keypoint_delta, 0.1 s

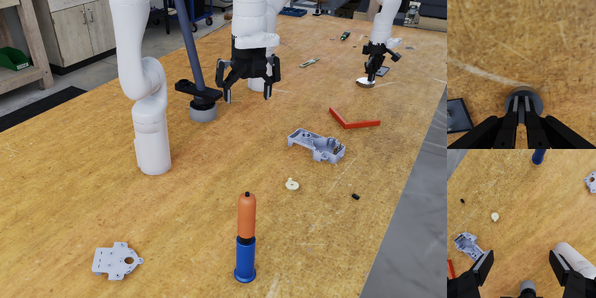R 51 401 819, 0 100 0, -98 0 -21, 85. L 606 645 1498, 0 100 0, -73 0 -69, 8. Camera 692, -1 56 83, 100 1 0

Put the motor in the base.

L500500501489501490511501510
